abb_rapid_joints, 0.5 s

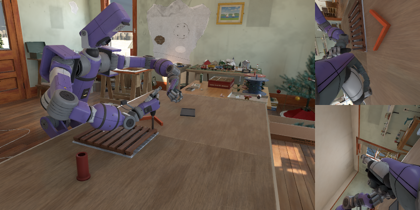R joints 99 45 -100 103 64 44 97, 489 22 965, -25 90 35, 97 21 16, 0, tips 67 95 79, 21 35 77, 5 29 62, -11 27 57. L joints 113 71 -87 106 116 -41 -117, 565 214 883, 77 -18 -62, 38 90 21, 0, tips 17 -40 106, 19 -52 108, 7 -45 63, -10 -43 56. Torso joints 324. Base. Camera 970 -969 1237, -40 87 -29, 90 43 2
T_ROB_R: MoveAbsJ [98.7,45.5,-100.0,103.4,63.7,43.7,97.1], vmax, fine, tool0;
T_ROB_R: g_MoveTo 0.0;
T_ROB_R: Set_thumb [66.8,94.7,79.5];
T_ROB_R: Set_index [21.0,34.6,76.6];
T_ROB_R: Set_middle [5.2,28.7,62.5];
T_ROB_R: Set_ring [-11.2,26.7,57.3];
T_ROB_L: MoveAbsJ [113.0,70.6,-86.9,105.6,116.4,-40.5,-116.6], vmax, fine, tool0;
T_ROB_L: g_MoveTo 0.0;
T_ROB_L: Set_thumb [17.1,-40.2,106.1];
T_ROB_L: Set_index [19.1,-52.2,108.1];
T_ROB_L: Set_middle [6.8,-44.6,62.6];
T_ROB_L: Set_ring [-9.8,-42.7,55.6];
Set_torso [323.6];
Set_base [0.0,0.0,0.0];

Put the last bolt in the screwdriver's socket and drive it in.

T_ROB_R: MoveAbsJ [98.8,45.6,-99.7,103.7,63.8,43.5,97.3], vmax, fine, tool0;
T_ROB_R: Set_thumb [63.7,96.0,79.3];
T_ROB_R: Set_index [21.1,34.3,73.2];
T_ROB_R: Set_middle [4.8,30.0,60.1];
T_ROB_R: Set_ring [-11.6,28.5,54.6];
T_ROB_L: g_MoveTo 0.3;
T_ROB_L: Set_thumb [20.1,-55.9,95.9];
T_ROB_L: Set_index [22.1,-37.1,97.0];
T_ROB_L: Set_middle [6.7,-44.6,63.1];
Set_base [-0.2,0.0,0.0];
